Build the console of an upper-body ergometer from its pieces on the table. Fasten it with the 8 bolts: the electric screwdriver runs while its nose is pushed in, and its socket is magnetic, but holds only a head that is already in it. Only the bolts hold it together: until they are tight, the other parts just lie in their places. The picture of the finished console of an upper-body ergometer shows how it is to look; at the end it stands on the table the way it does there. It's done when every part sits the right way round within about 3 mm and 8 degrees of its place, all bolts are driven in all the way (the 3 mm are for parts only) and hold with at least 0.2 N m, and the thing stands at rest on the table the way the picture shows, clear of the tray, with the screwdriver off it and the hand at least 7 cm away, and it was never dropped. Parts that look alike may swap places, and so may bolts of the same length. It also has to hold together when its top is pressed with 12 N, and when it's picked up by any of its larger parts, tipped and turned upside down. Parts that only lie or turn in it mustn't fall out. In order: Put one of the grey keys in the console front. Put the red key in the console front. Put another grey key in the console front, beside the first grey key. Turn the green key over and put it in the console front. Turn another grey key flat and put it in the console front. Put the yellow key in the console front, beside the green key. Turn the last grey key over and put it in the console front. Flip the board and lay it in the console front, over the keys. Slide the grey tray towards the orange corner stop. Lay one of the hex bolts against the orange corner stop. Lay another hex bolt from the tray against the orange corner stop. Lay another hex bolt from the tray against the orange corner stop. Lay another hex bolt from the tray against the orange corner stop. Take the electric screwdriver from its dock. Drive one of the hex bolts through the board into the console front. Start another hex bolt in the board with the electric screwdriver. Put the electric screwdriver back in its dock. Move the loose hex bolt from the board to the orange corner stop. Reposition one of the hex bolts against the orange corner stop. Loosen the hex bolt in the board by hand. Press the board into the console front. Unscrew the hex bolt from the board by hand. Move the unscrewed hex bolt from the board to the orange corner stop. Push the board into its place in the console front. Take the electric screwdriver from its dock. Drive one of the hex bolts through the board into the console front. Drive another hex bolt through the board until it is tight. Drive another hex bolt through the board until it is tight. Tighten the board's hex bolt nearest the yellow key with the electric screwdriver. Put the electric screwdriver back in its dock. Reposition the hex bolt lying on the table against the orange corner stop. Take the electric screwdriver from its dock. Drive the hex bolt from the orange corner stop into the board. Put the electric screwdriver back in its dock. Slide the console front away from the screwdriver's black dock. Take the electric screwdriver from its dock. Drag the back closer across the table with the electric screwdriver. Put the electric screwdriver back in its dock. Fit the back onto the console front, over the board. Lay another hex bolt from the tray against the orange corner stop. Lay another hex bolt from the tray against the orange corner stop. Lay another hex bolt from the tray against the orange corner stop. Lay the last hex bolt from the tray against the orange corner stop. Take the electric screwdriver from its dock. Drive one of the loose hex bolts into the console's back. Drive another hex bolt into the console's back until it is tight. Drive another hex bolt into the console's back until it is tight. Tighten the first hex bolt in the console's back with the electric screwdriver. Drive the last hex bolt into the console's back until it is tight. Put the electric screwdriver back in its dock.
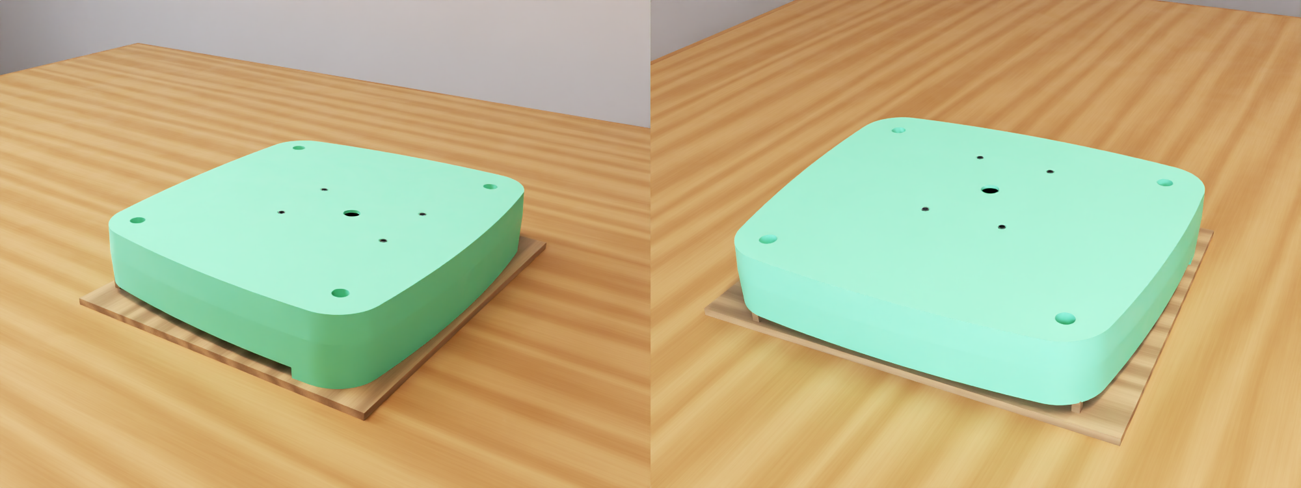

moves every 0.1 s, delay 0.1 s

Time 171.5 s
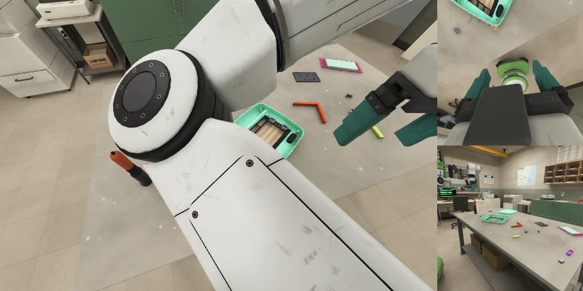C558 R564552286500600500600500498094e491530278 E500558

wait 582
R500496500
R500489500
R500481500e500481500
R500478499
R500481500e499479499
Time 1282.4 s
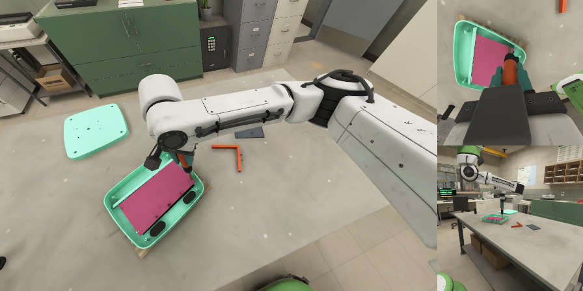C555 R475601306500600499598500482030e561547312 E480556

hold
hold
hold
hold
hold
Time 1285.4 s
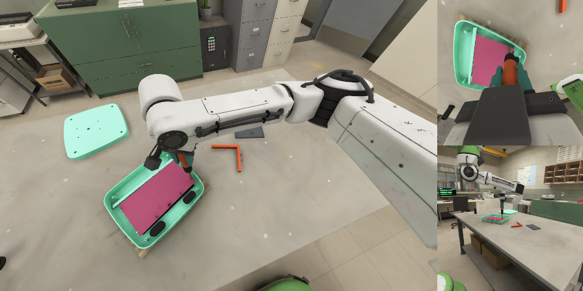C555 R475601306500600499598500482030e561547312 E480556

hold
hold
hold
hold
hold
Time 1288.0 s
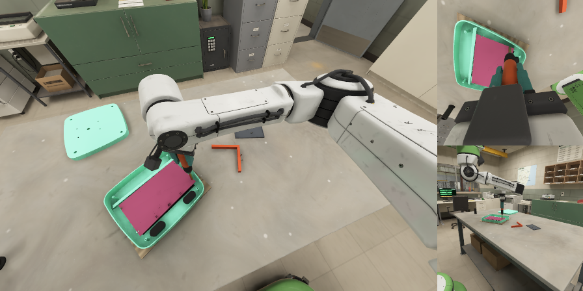C555 R475601306500600499598500482030e561547312 E480556

hold
hold
hold
hold
hold
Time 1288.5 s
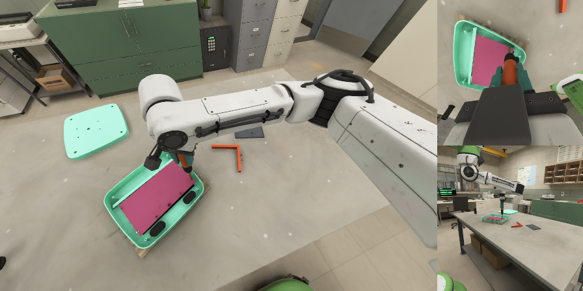C555 R475601306500600499598500482030e561547312 E480556

R501498500
R501497500
R501495500
R500494500
R500493500
R501493500
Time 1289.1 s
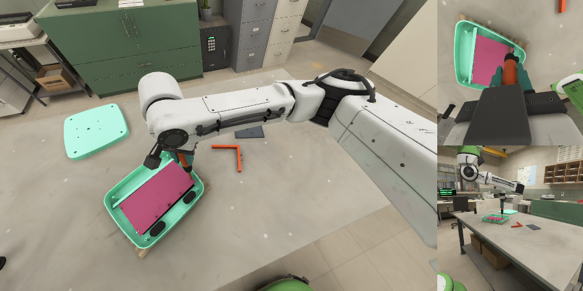C555 R475600306499600499598501482030e561547312 E480556

R501494500501500499500
hold
hold
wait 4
R500498500
R500495501
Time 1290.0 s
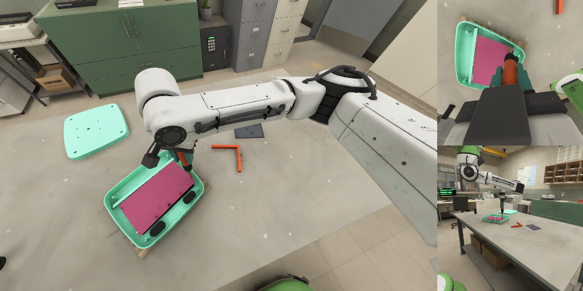C555 R475598306500600500598500482030e561546313 E480556

R501491502
R501488503
R501488504
R500491503499500500500
hold
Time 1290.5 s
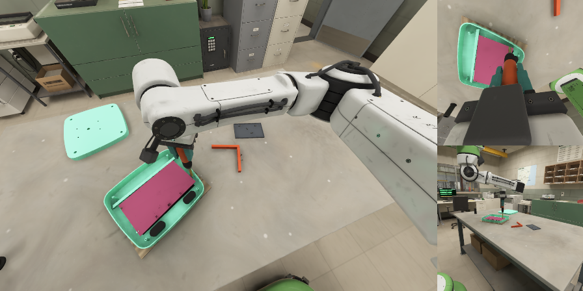C555 R475594307500600500598500482030e561544313 E480556

hold
hold
hold
hold
hold
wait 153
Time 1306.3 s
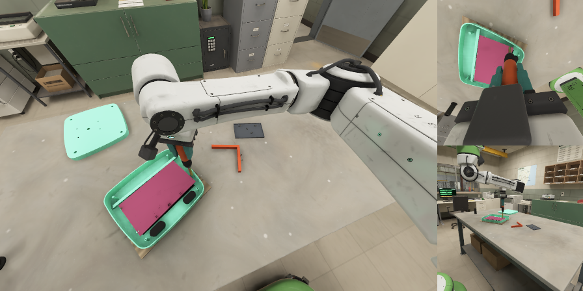C555 R475593307500600499598500482030e561543313 E480556

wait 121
R499502497500500501500
R497507494
R497509494
R498508497
R500505499
hold
